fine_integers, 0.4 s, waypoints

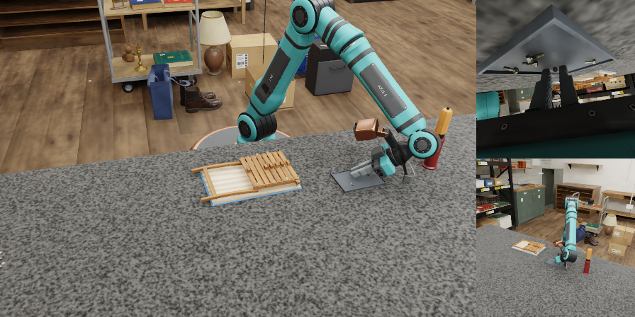R 660 -30 18, -56 -55 -61, 70 -71 0, 12. Base. Camera 1378 -928 855, -69 43 -58, 53 85 0
65973,-2977,1828,23679,9646,-11546,1182,0,0,0

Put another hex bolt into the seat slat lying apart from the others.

66010,-2954,1800,23772,9661,-11450,0,23,24,1
